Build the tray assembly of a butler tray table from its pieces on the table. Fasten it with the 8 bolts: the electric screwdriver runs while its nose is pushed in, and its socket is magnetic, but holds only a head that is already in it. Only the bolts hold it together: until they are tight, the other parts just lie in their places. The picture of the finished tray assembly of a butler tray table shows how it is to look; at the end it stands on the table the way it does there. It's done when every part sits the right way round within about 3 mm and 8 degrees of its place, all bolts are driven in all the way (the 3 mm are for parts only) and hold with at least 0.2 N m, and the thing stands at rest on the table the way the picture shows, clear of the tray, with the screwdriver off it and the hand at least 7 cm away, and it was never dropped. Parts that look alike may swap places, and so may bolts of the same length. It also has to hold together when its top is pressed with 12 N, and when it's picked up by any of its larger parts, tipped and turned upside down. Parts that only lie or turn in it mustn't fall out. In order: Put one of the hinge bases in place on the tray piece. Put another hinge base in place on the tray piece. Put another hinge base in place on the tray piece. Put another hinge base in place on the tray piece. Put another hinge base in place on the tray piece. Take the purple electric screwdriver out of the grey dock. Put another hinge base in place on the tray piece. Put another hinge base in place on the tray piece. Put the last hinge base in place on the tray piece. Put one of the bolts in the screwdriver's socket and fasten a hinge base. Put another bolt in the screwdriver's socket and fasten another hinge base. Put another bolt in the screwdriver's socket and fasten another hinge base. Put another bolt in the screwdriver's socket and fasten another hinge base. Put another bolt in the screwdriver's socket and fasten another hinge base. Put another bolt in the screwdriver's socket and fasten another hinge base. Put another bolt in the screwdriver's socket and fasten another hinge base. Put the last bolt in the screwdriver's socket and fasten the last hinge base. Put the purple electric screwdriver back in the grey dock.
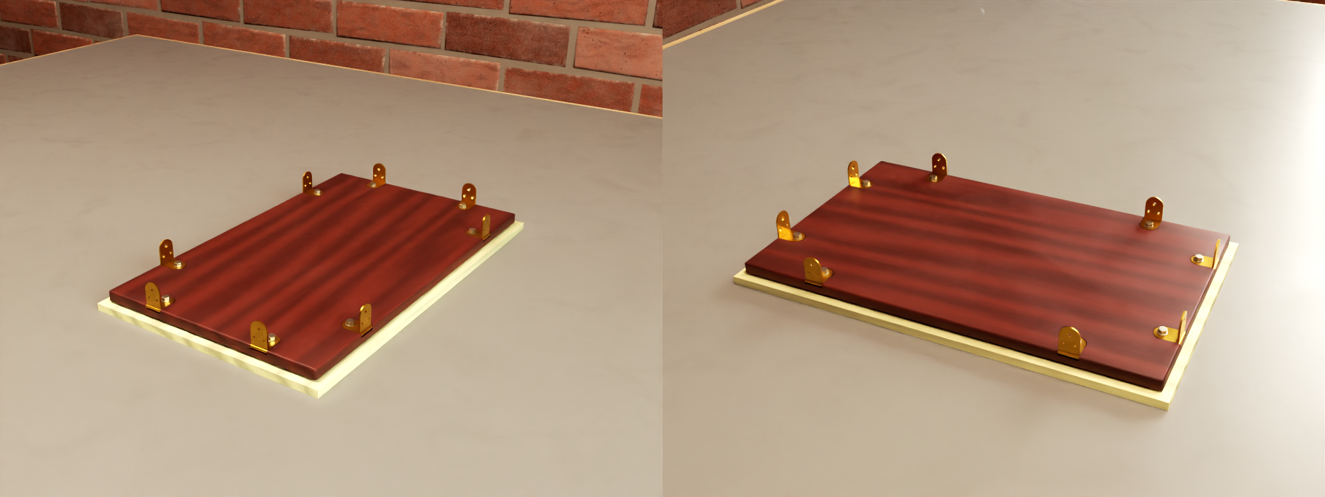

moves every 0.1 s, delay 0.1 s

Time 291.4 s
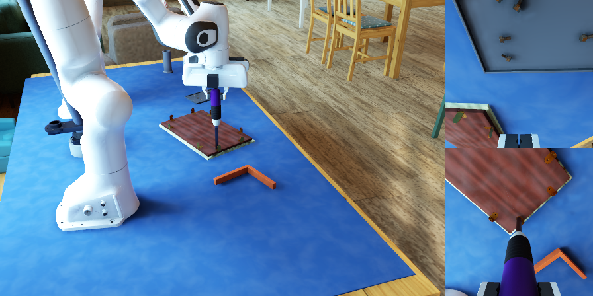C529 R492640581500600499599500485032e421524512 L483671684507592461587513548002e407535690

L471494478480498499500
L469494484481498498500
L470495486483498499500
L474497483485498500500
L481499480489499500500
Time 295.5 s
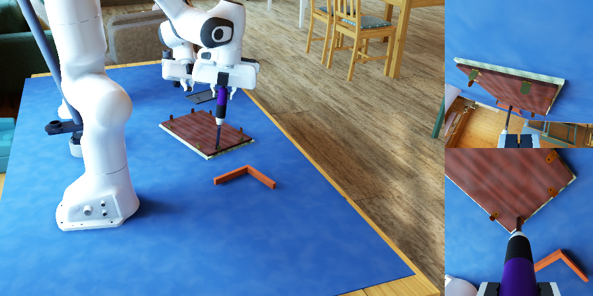C529 R498640583488599495598511484031e429525517 L464668667513569428585530544002e400531689

R529505510496500515500
R526506510496500514500
R521506508497501513500
R516506506497501511500
R512505504498500509500
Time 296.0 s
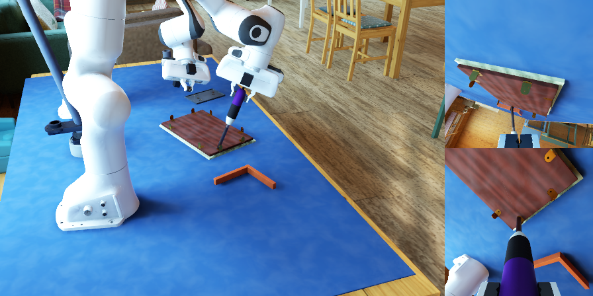C529 R512644587460590486591538482031e450534530 L464668667512569428585530544002e400531689

R507502502498500506500
R504498501499501504500
R504494501
R504491502
R500484508501501499500
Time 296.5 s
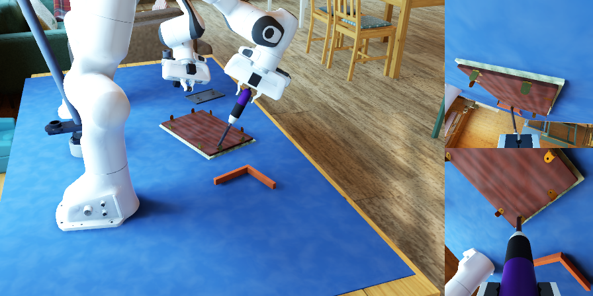C529 R515643588452586484587545480031e457538533 L464668667512569428585530543002e400531689

R495478516503504497500
R485477526506508494500
R476481531508511493500
R469485534510513493500
R466486534511514493500
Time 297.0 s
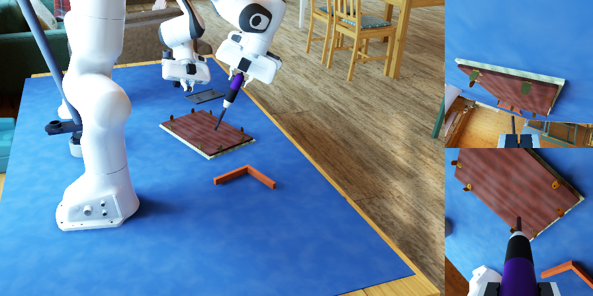C529 R510634598458591495588539474031e450533530 L464668667512568428585530543002e400532689

R464487535511514493500
R463488537511514494500
R464488537511514495500
R466486535512514496500
R468486534513513496500
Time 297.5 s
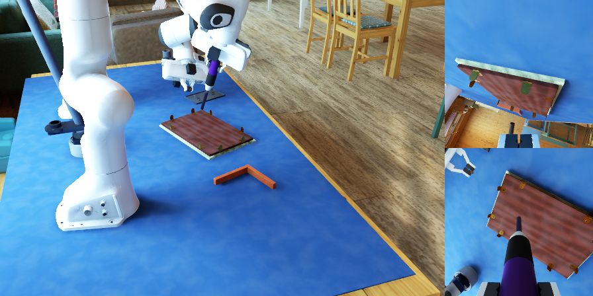C529 R491628618472593523583536458031e435528525 L464668667512568428585530543002e400532689

R470488534512513497500
R474491532510511498500
R479495528508508499500
R485498523505504499500
R490500519
